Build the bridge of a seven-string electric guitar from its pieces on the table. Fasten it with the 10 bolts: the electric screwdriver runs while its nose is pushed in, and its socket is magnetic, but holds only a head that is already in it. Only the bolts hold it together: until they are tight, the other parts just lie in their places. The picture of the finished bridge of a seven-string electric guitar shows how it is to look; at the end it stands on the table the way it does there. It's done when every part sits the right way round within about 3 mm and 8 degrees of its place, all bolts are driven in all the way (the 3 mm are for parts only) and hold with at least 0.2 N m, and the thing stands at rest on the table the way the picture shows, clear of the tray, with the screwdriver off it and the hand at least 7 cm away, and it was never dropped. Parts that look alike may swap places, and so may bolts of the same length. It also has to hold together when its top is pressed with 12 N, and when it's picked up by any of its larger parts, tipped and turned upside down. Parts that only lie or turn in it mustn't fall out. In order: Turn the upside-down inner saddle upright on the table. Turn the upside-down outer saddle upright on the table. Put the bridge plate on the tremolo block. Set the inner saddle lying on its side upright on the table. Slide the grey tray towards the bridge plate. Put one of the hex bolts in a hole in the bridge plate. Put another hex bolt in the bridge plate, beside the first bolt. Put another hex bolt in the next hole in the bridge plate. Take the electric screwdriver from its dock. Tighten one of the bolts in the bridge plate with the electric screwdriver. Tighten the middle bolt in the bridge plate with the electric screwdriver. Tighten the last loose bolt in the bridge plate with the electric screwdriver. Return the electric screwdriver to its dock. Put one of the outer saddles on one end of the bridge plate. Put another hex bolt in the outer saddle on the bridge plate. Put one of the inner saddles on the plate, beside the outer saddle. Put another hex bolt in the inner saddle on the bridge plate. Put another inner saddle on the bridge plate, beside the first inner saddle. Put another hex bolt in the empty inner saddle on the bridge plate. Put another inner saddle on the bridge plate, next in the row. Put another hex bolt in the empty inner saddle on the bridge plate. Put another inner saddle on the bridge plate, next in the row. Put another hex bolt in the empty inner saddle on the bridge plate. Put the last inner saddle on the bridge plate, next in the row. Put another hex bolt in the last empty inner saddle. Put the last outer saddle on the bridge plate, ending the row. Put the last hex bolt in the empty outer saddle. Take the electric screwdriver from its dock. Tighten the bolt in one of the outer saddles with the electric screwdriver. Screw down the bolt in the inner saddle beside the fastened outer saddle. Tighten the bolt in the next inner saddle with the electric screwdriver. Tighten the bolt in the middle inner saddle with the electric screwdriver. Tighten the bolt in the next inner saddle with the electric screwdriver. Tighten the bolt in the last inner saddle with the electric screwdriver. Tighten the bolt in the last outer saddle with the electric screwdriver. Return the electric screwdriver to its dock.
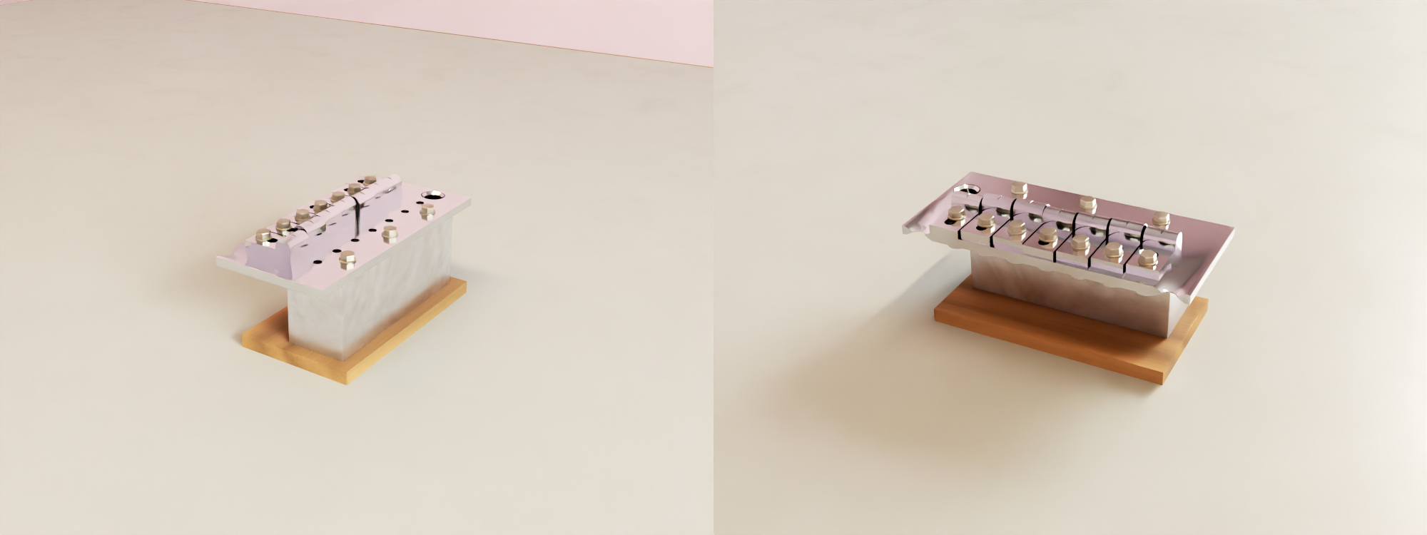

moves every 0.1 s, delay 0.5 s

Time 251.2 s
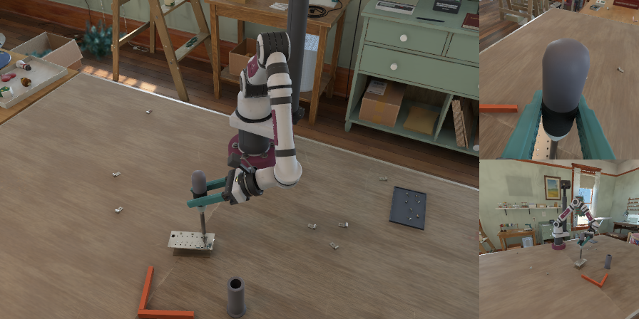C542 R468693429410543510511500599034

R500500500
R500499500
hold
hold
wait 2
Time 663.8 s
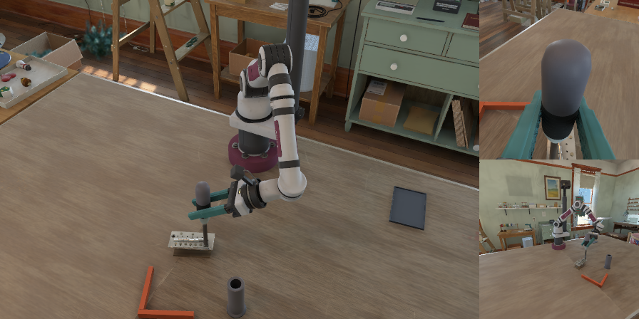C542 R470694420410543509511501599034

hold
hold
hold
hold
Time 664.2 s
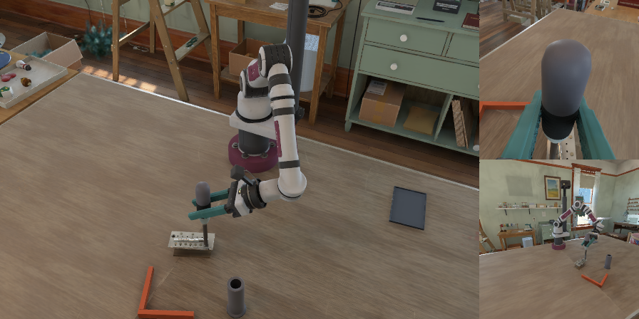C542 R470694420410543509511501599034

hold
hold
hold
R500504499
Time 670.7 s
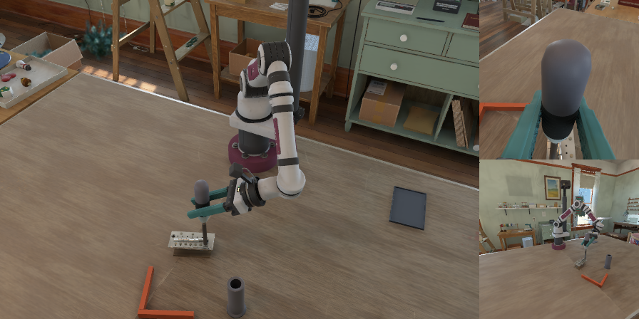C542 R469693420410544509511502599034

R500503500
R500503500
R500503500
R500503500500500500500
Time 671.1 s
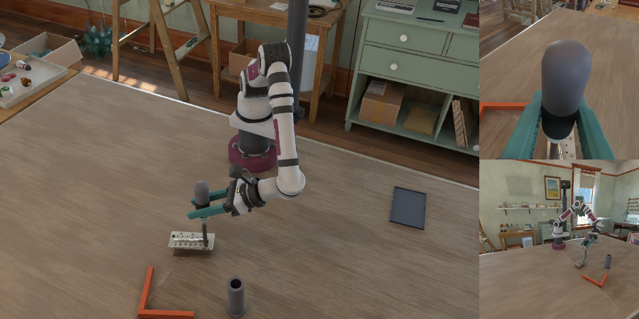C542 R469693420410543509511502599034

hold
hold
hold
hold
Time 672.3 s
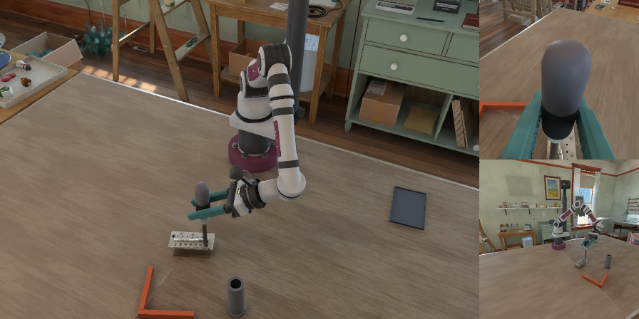C542 R469694420410543509511501599034

hold
R500503500
hold
hold
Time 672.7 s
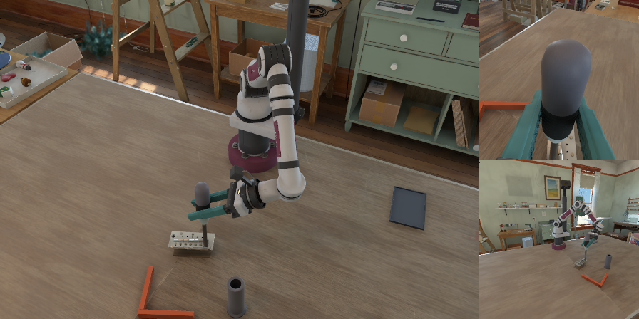C542 R469694420410543509511501599034

hold
R500503500
hold
R500504500
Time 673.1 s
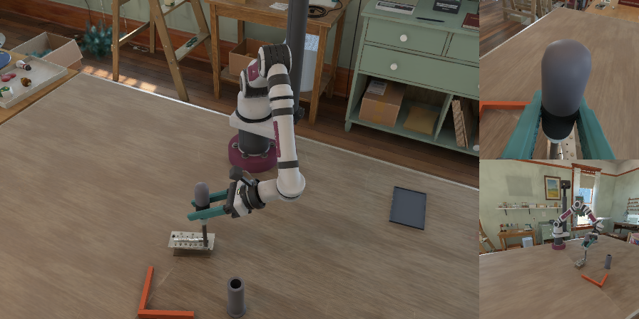C542 R469694420410543509511501599034

hold
R500504500
R500505500
hold
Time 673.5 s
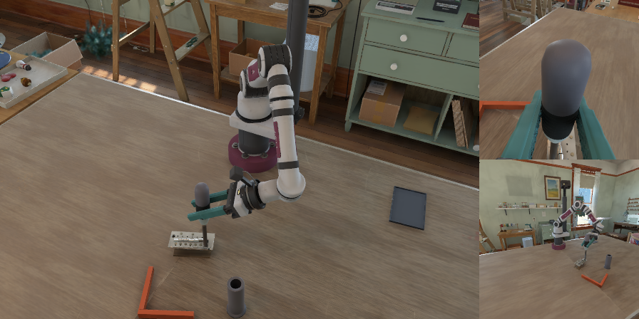C542 R469695420410543509511501599034

hold
R499505500
hold
R500505501
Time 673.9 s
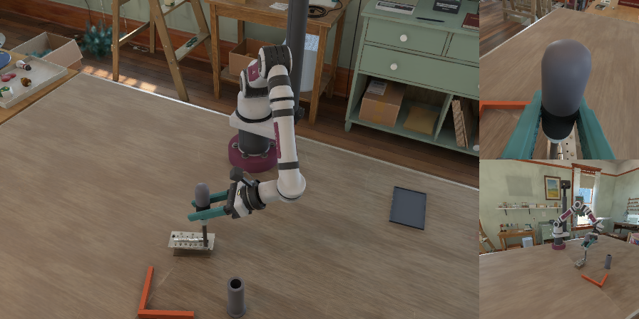C542 R469695420410543509511501599034

hold
R500505501
hold
hold
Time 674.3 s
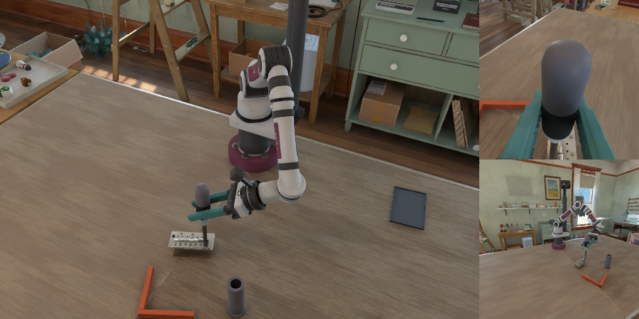C542 R469695420410543509510501599034

hold
hold
hold
hold
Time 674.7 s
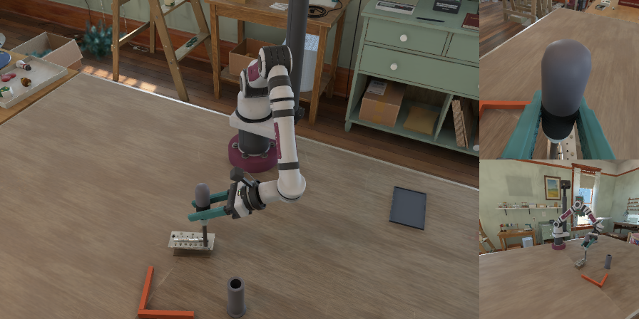C542 R469695420410543509510501599034

hold
hold
hold
hold
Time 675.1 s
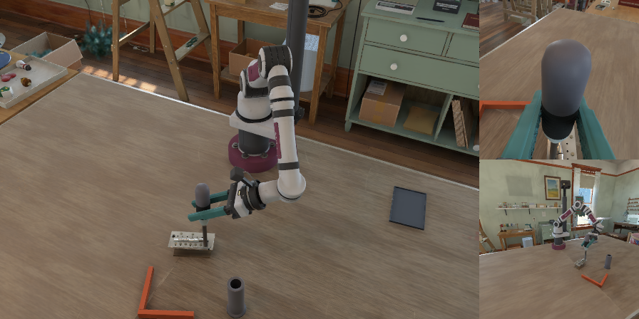C542 R469695420410543509510502599034

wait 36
R500501501
R500496502
R500484501
R501472500499500499500
R505463490496497499500
R509461477494493499500
R514466466495488499500
R517475458497485499500
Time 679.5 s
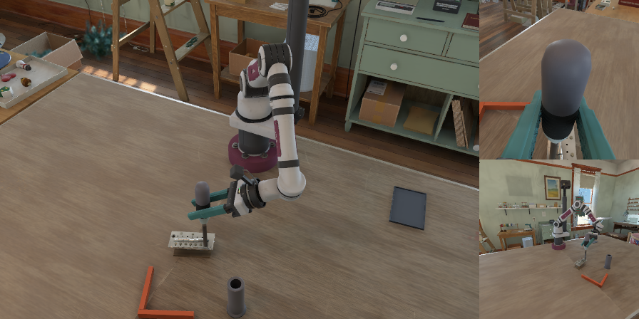C542 R469694420410543509510502599034

R520482454500483500500
R522487453502482501500
R522491454502482502500
R521495457502483502500
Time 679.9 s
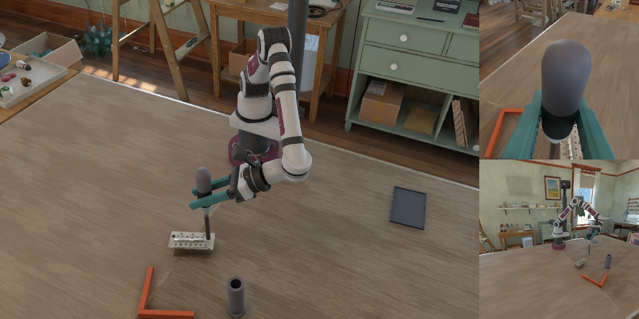C542 R471680416411545502505507600034

R519500463502485502500
R517505471502488502500
R512507480502492502500
R506507489
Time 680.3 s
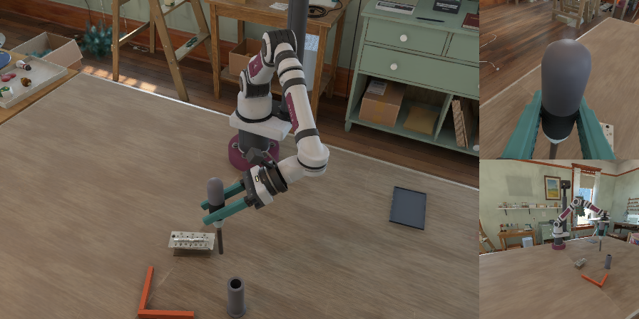C542 R480671394414546479480506598034

R503505495
R501502498501499500500
hold
R500500500500500500500
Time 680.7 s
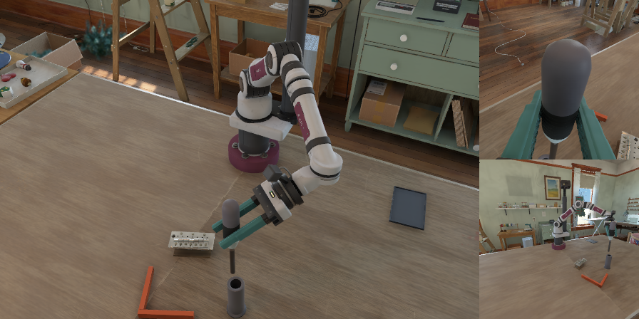C542 R488671380417544465462502592034

hold
hold
hold
hold
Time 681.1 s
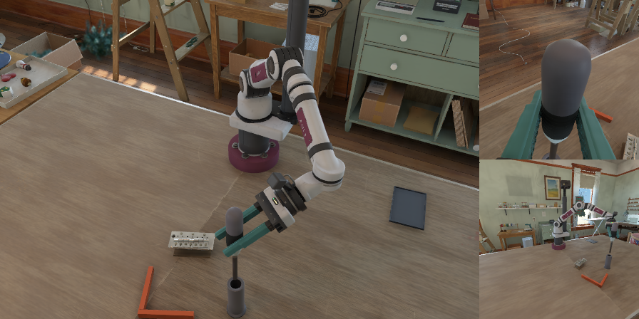C542 R489673377418544463459500591034

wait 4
R500502500
R500508500
R501518501
R501528501
R500534501
R500537500
R500537500
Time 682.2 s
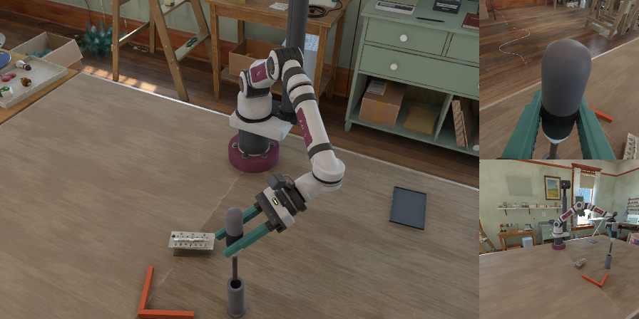C542 R489674377418544463460501591034

R501533500
R501528501
R500523501
R500517500
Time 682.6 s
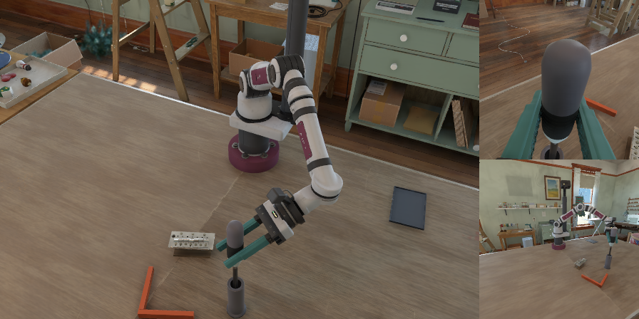C542 R489683377418544463460500591034

R500510500
R501505500
hold
hold
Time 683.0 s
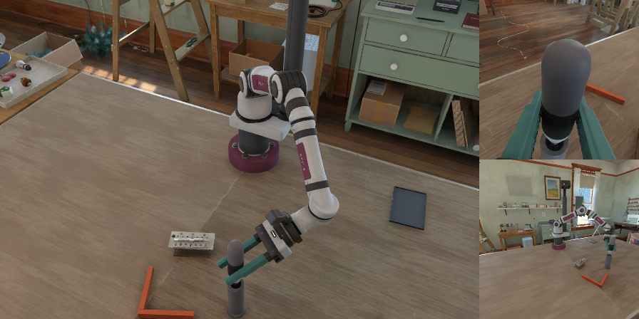C542 R489700377418543463460501591034

hold
hold
hold
hold
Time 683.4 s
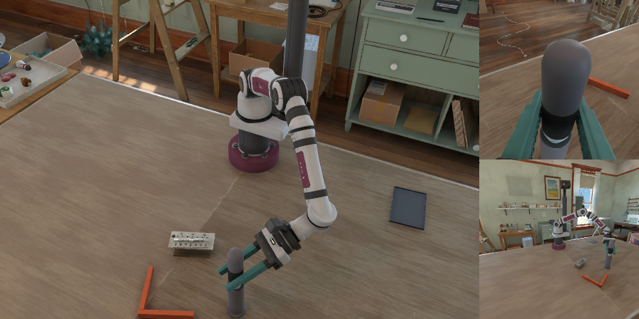C542 R489705377418544463459501591034

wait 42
R500501501500500500532
hold
hold
hold
hold
hold
R502499500
R506498502
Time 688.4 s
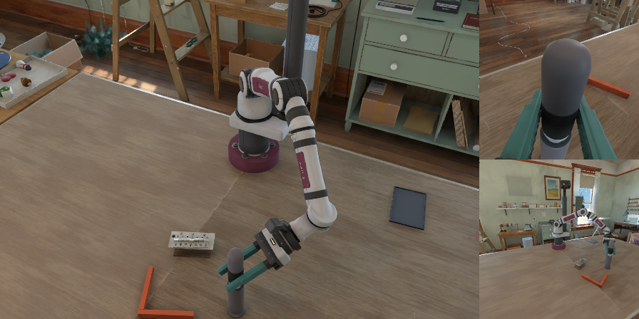C542 R489705377418543463459501591042

R511495504
R517491506
R521485508
R524478511
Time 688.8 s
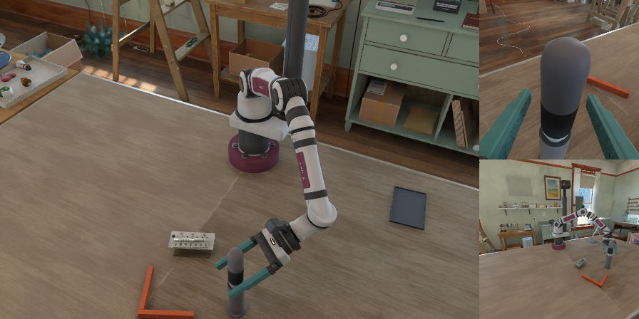C542 R489705378418544463459501591066

R523476512
R518476509
R512480506
R507487503
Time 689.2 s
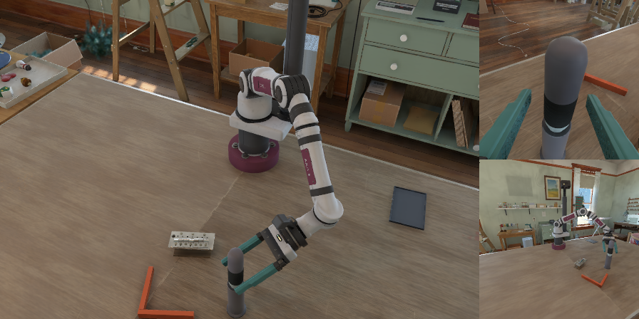C542 R494703379418544463459501591066

R503493501
hold
R501499500
hold
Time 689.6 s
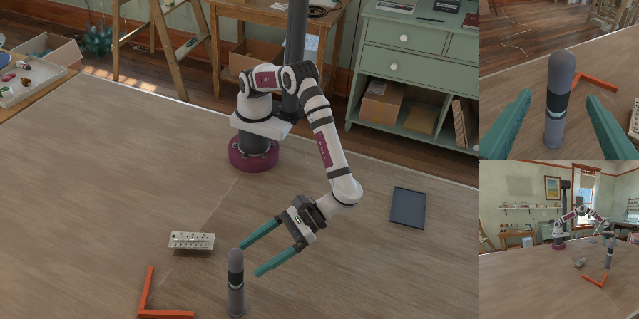C542 R502694383418544463459501591066

hold
hold
hold
hold
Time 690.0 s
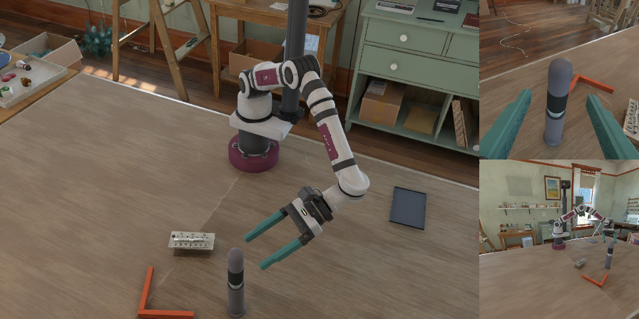C542 R505689384418544463459501591066

hold
hold
hold
hold
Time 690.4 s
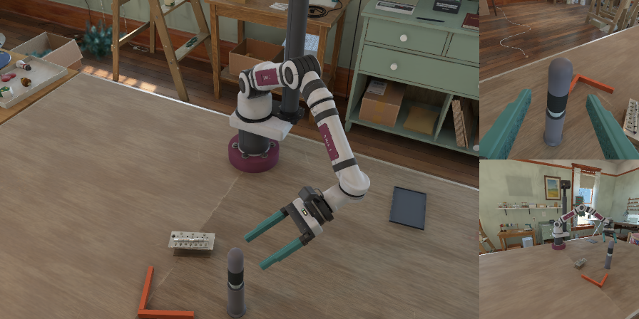C542 R505689384418544463459501591066

hold
hold
hold
hold
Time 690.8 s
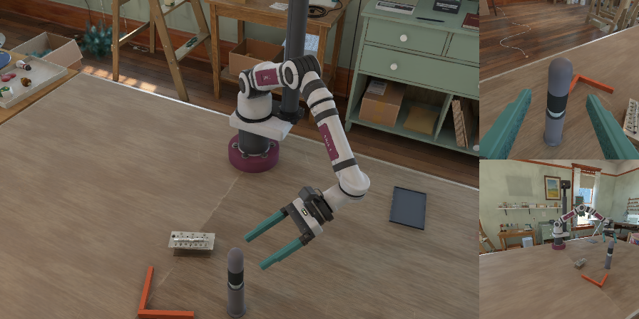C542 R505689384418544463459501591066

done
